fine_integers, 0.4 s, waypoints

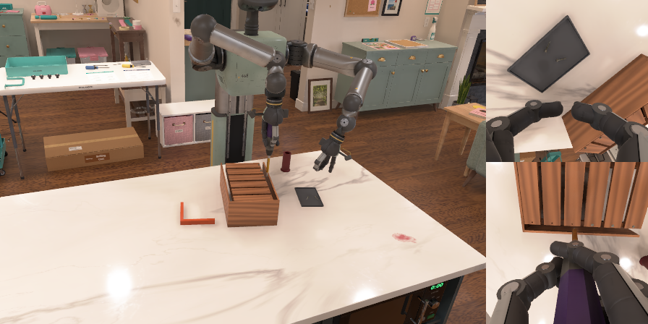R 565 -117 1057, 4 0 -100, -99 14 -4, 23, tips 0 -10 144, 23 -9 141, 0 31 146, -23 -9 141. L 556 119 892, -3 -44 -90, 51 -78 36, 8, tips 0 14 129, 23 -102 129, 0 -12 131, -23 -101 131. Base. Camera 1864 -816 1729, -81 36 -46, 38 92 5
56485,-11718,105668,-20406,23517,-445,2323,0,-1041,14414,2303,-863,14115,0,3052,14631,-2303,-867,14068,55643,11895,89208,26078,7145,-1994,796,0,1380,12917,2303,-10219,12932,0,-1186,13050,-2303,-10089,13077,0,0,0

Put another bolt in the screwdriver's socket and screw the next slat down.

56891,-12270,104160,-20565,23395,-444,832,0,1445,12926,2303,-920,14084,0,-542,13196,-2303,-809,14116,57461,11958,82684,30850,2905,-407,788,0,1397,12928,2303,-10248,12943,0,-1195,13044,-2303,-10327,12844,4,-10,-4
